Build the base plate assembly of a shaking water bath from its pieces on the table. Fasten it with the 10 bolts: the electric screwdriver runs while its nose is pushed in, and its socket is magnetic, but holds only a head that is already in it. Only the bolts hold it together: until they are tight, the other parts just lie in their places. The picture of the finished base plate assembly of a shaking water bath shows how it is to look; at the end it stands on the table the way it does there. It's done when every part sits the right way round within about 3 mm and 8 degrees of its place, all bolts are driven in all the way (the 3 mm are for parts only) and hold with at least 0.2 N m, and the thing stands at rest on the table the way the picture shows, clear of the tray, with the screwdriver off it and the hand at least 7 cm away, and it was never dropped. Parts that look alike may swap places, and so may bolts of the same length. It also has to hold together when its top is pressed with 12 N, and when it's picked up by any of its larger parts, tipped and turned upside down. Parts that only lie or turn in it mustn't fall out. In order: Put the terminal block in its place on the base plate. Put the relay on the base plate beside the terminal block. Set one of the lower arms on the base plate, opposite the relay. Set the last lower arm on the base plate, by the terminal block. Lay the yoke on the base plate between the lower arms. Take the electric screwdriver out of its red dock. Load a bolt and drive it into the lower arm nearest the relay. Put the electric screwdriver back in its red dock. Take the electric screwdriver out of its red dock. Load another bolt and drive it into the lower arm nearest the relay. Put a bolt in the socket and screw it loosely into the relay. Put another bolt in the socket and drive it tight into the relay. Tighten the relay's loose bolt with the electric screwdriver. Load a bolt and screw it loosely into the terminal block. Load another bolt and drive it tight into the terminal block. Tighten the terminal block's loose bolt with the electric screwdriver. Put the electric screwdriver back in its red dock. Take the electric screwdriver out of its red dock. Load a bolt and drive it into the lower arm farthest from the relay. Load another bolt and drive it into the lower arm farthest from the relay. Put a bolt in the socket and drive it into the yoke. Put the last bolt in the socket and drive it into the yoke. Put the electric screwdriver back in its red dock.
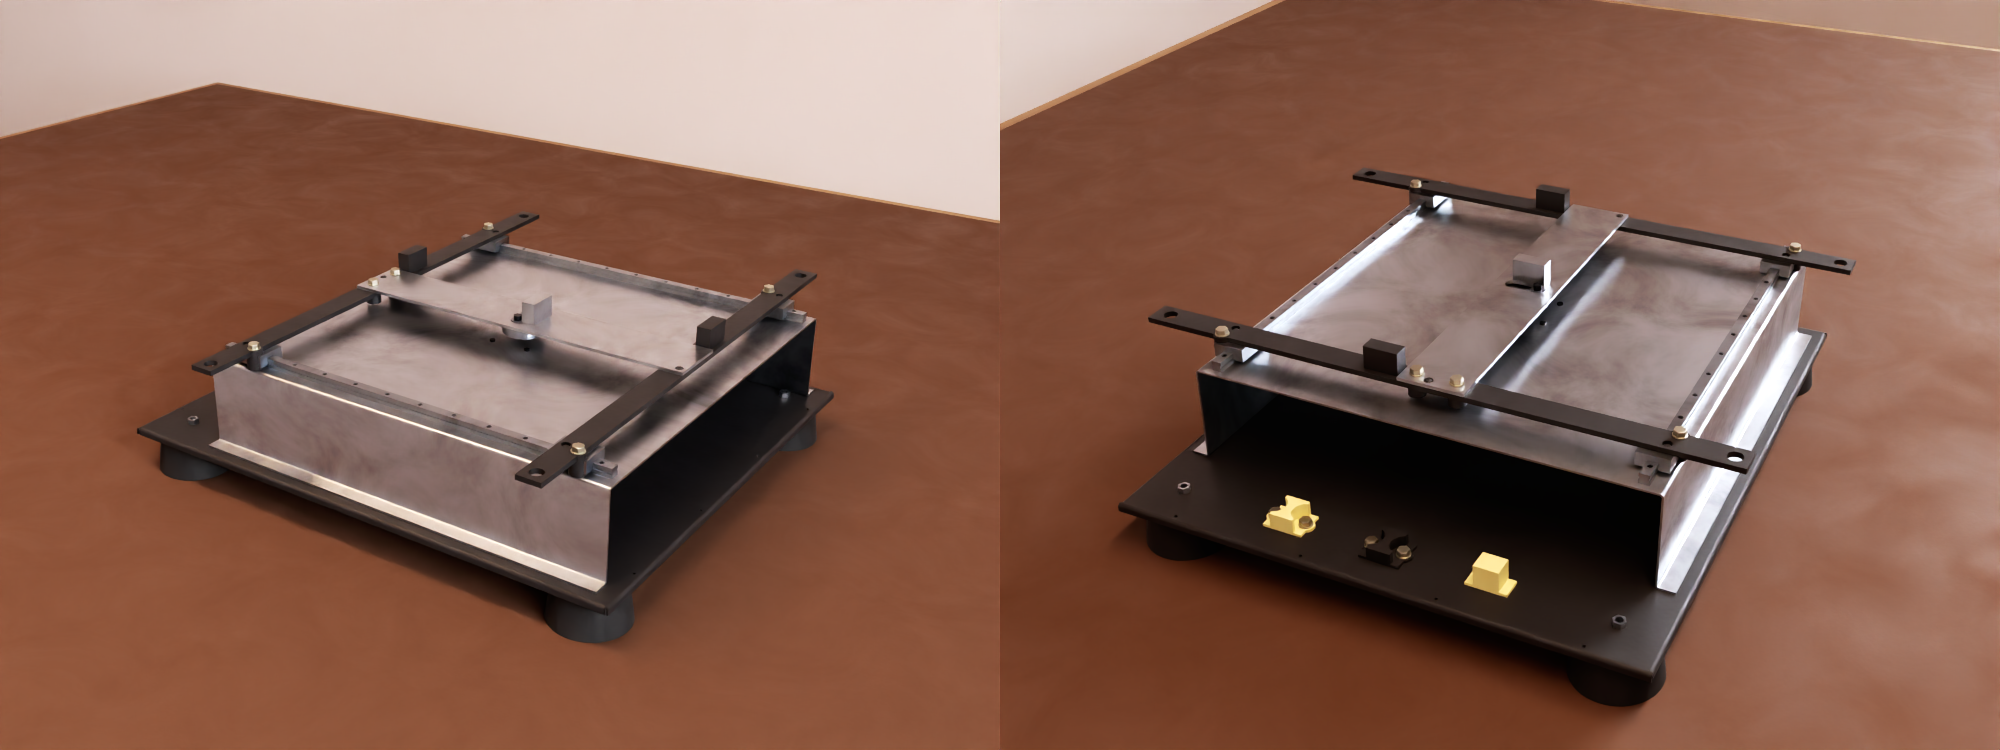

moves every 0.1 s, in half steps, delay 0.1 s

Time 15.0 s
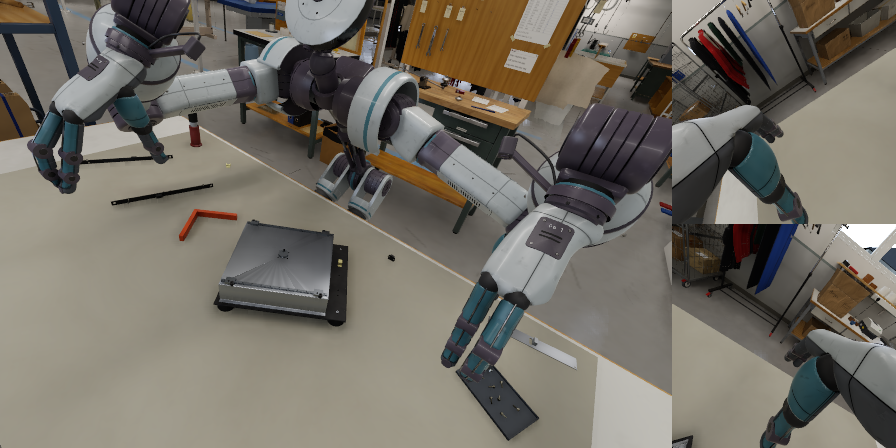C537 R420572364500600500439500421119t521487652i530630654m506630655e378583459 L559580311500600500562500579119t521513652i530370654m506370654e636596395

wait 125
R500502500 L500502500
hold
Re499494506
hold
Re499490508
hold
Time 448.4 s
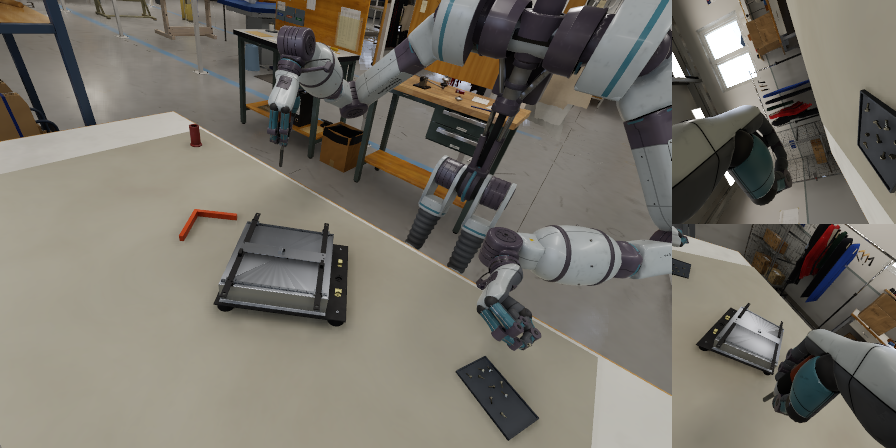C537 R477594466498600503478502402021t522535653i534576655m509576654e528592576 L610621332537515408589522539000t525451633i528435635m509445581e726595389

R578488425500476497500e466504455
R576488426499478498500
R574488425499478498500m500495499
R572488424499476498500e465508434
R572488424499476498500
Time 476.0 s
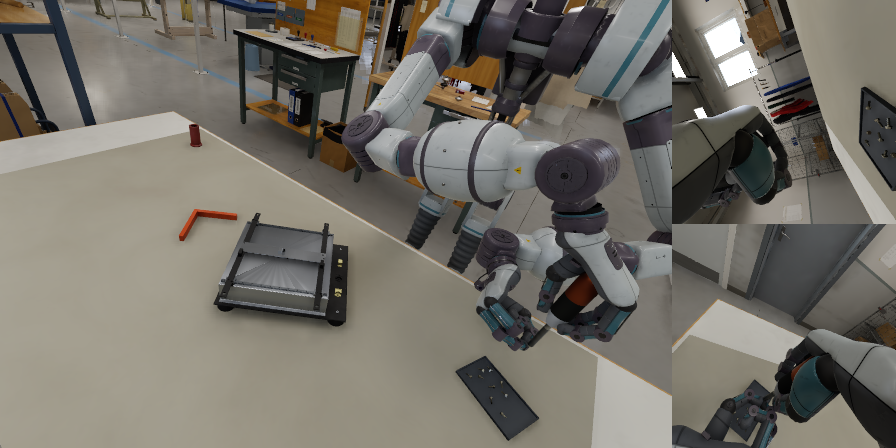C537 R610596332496600506558507419020t522535653i534575655m509576654e533575436 L610622332538514408589522540000t525450633i528435636m509445581e726595389

R501498502500524500500
R500498500500524500500
R500498500500524500500
R500498500498524501500
R500498500498524501500m500493497
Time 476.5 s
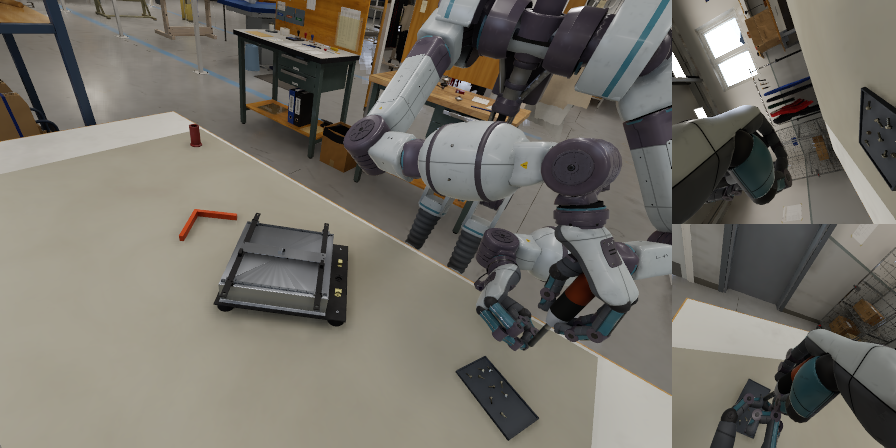C537 R610596332497600506538507408020t522535653i534575655m509576654e534578437 L610622332538514408589522540000t525450633i528435636m509445581e726595389

R500500500500524500500
R500498500500524500500
R500498500500524500500
R503498500500524500500
R501500502501524502500
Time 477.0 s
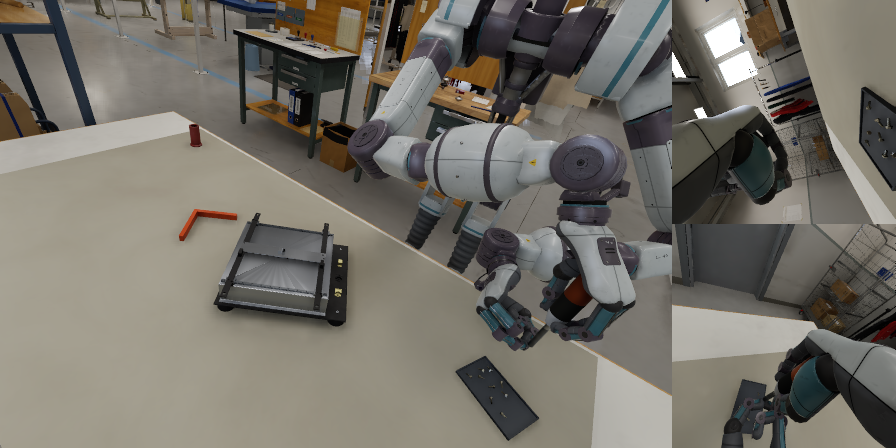C537 R610597332499600507516507401020t522535653i534575655m509576654e538581437 L610622332538514408589522540000t524450633i528435636m509445581e726595389

R501498502498524501500
R500498500498522501500
R500500500500524500500
R500498500500524500500
R500500500501524502500
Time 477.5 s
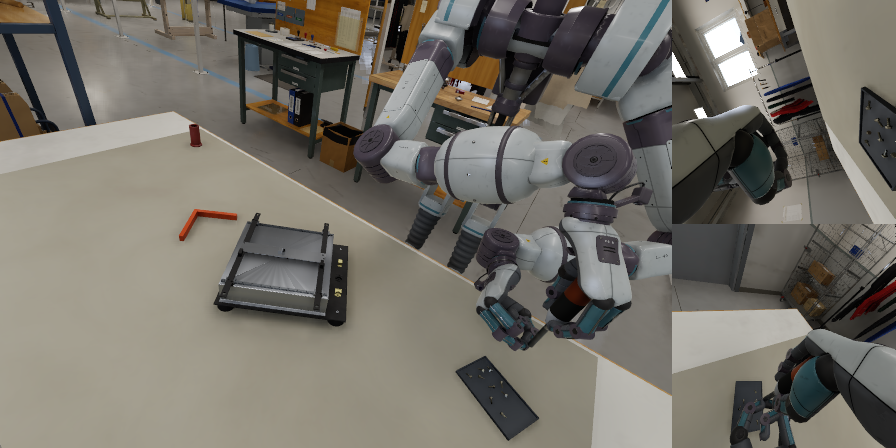C537 R610597332501600507493507401020t522535653i534575655m509576654e542583436 L610622332538514408589522540000t524450633i528435636m509445581e726595389

R500498500501524502500
R500498500500524500500
R501500502500524500500
R501500502500524500500
R500498500498524501500
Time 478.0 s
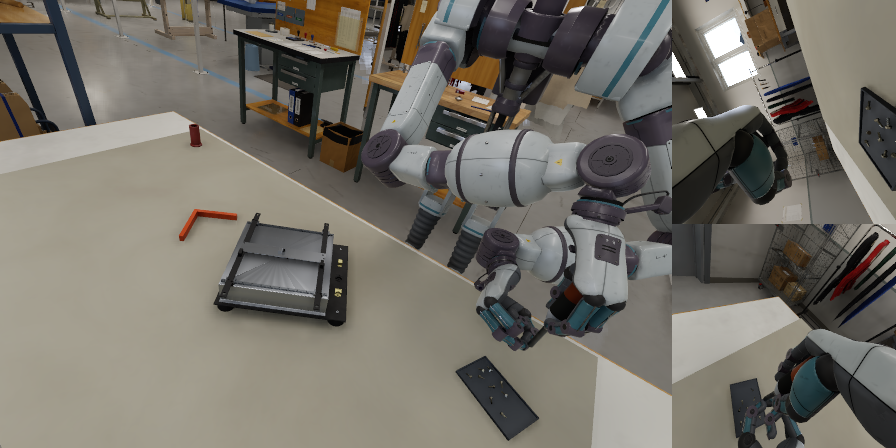C537 R610597332502600507470507405020t522535653i534575655m509576654e547584435 L610622332538514408589522540000t524450633i528435636m509445581e726595389

R500498500500524503500
R502498499501516502500
R502500499500506500500
R500498500
hold
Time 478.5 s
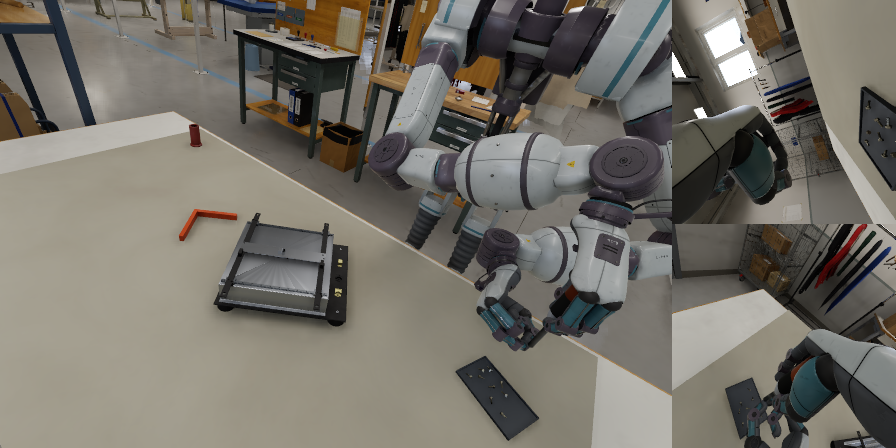C537 R610597332503600507457507410020t522535653i534575655m509576654e552585434 L611622332538514408589522540000t524450633i528435636m509445581e726595389

Re580560526
hold
Re521516507
R502492499e482484494
R497498500500492500500e467480494
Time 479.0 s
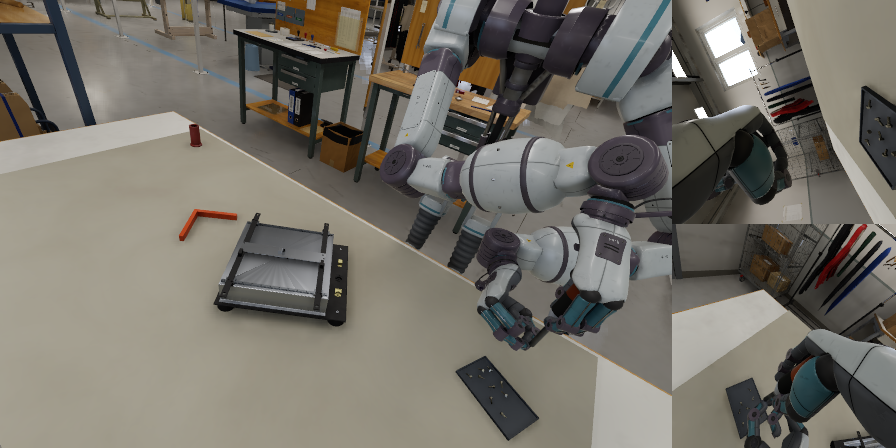C537 R611596332502600507457507410020t522535653i534575655m509576654e561592436 L611621332538514408589522540000t524450633i528435636m509445581e726595388

R498498501500480500500e449476495
R498496501500474500500e439470495
R500494500499474498500e439464495
R500496500500474497500e441462496
R500496500500474497500e442460495
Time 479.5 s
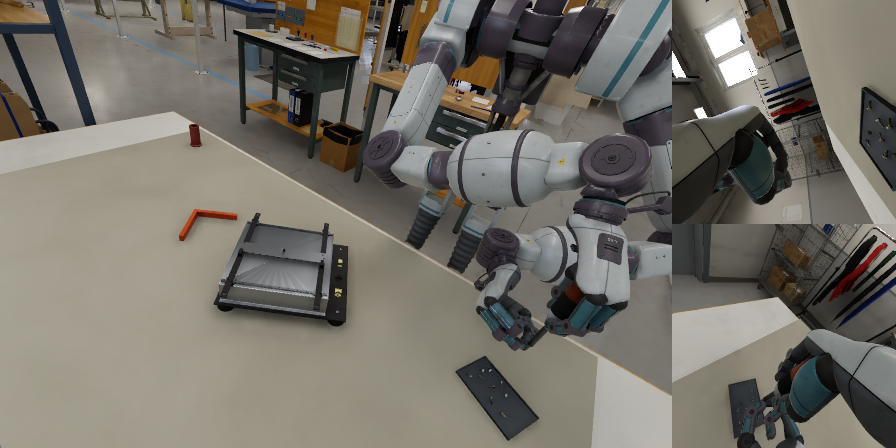C537 R610596332500600507475507403020t522535653i534575655m509576654e548585435 L610621332538514408589522540000t524450633i528435636m509445581e726595388

R500498500500474497500t503524493e445460495
R500498500500474497500
R500496500499474498500e473484504
R500498500499476498500
R500498500502484499500
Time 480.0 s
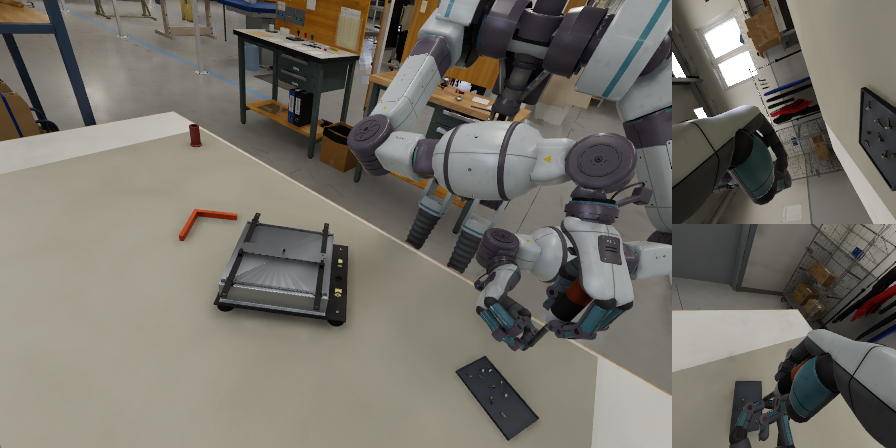C537 R610596332499600507499507400020t522535653i534575655m509576654e536577434 L610622332538514408589522540000t524450633i528435636m509445581e726595388

R500500500
R500500500499498498500
hold
hold
hold
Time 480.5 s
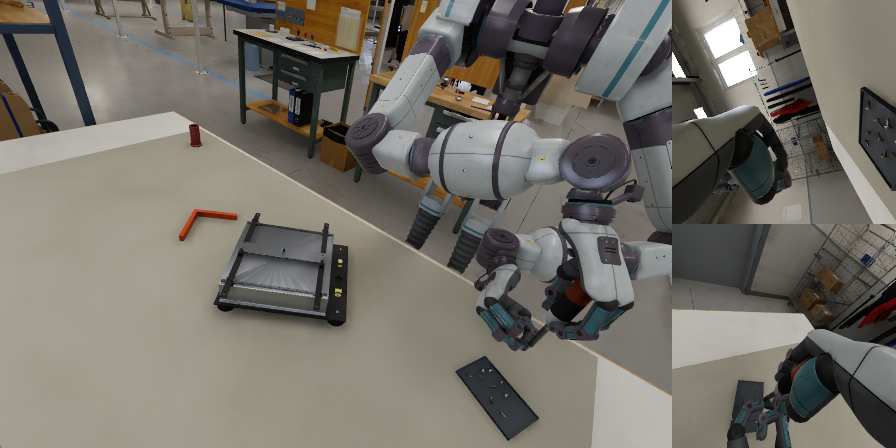C537 R610596332499600507504507400020t522535653i534575655m509576654e535576435 L610622332538514408589522540000t524450633i528435636m509445581e726595389

hold
Lt501497498
Lt500499500i500501500
Lt500501500i500499500
hold
Lt500501500i500498500
Lt500501500
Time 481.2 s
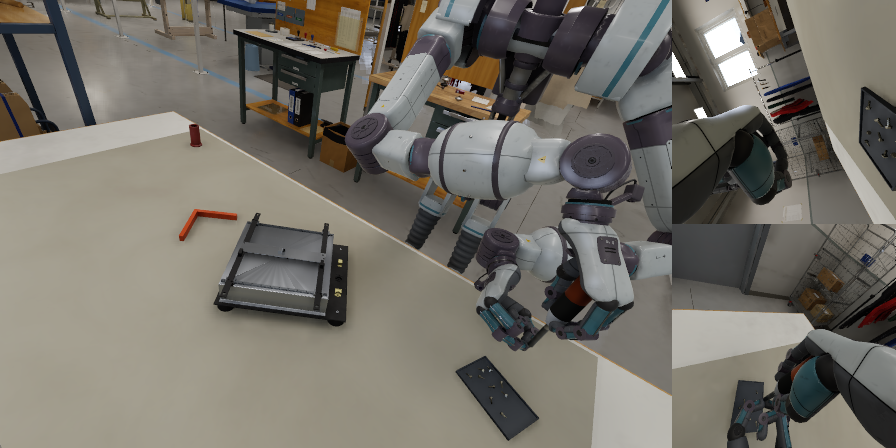C537 R610597332499600507504507400020t522535653i534575655m509576654e535576435 L610622332538514408589522540000t524451633i528434636m509445581e726595388

Lt500503500i499497500
Lt500507500i499493500m500501503
Lm500500507
Lt500504500i499495499m500501509
Li500498499m500500507
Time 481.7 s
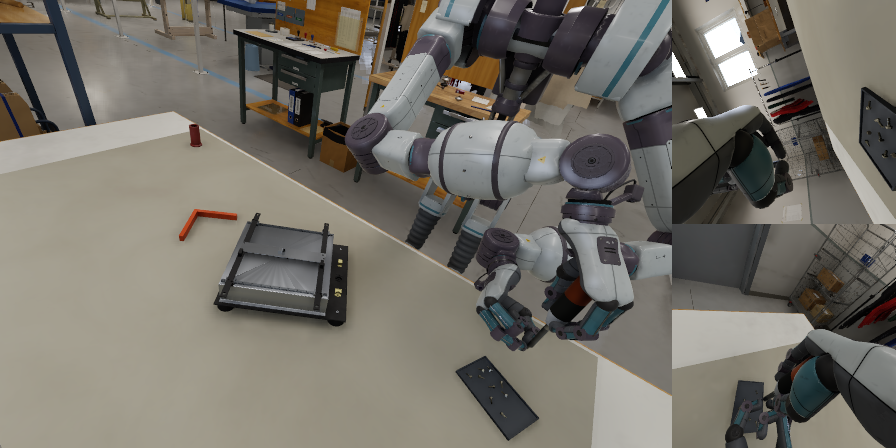C537 R610597332500600507504507400020t522535653i534575655m509576654e535576435 L610621332538514408589522540000t524457633i527427636m509446584e726595389

Lm500500503
Lm500500503
hold
R500496500 Lm500500502
R500492500
R501484502
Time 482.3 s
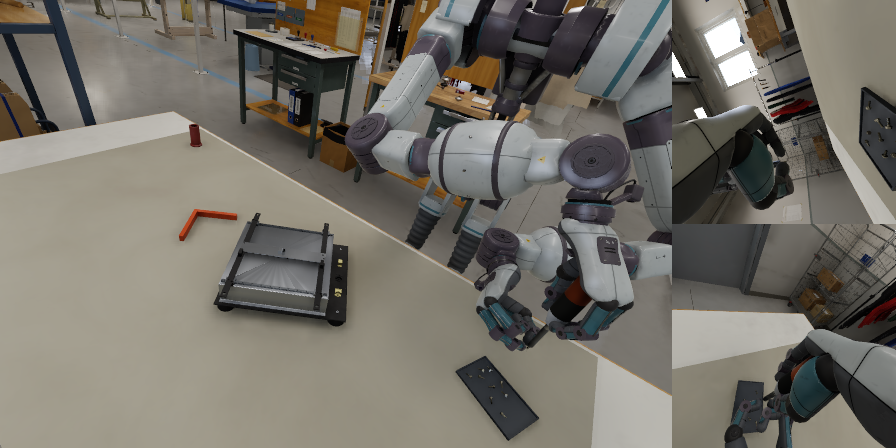C537 R610597332500600507504507400020t522535653i534575655m509576654e535576435 L610622332538514408589522540002t524458633i527425635m509446592e726595389

R501472502
R500462503
R500458500
R500464500
R500478500501500502500
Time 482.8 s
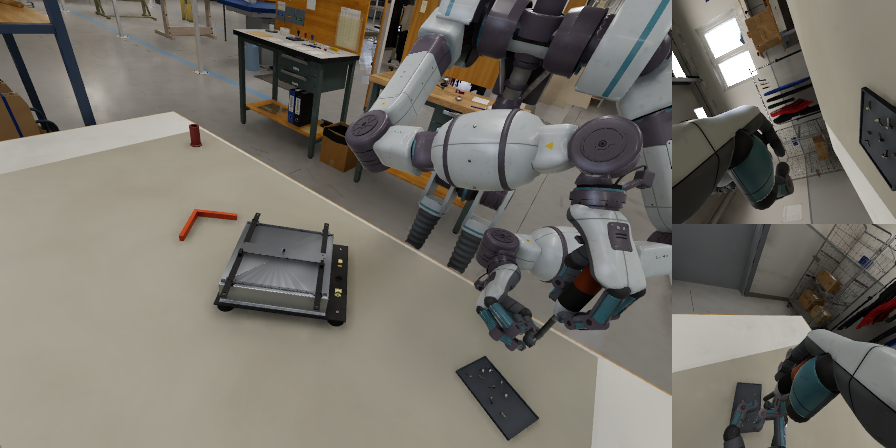C537 R610589332500600507504507400020t522535653i534575655m509576654e534573433 L610621332538514408589522540002t524458633i527425635m509446593e726595389

Ri496483494
hold
hold
hold
hold
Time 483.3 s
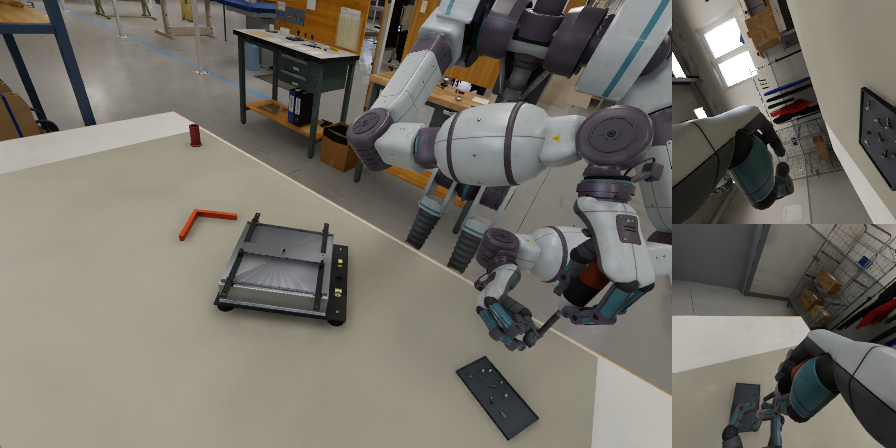C537 R610587332499600507504507400020t522535653i533575655m509576654e535572432 L610622332538514408589522540002t524458633i527425635m509446593e726595389

hold
hold
hold
hold
hold
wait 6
